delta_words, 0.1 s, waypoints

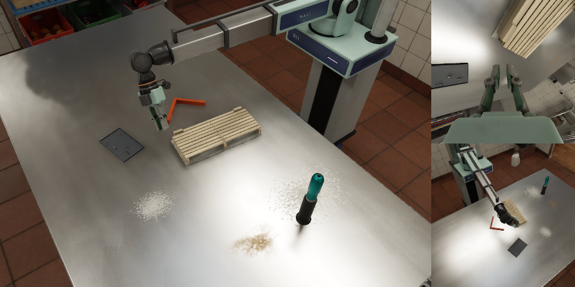R -189 885 864, 26 86 -45, 86 -41 -29, 13. Base. Camera 987, 0 75 66, 100 0 0

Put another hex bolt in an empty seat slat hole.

R left 38 down 5 near 1 tipaway 2 ccw 20 tipleft 13 B500501500
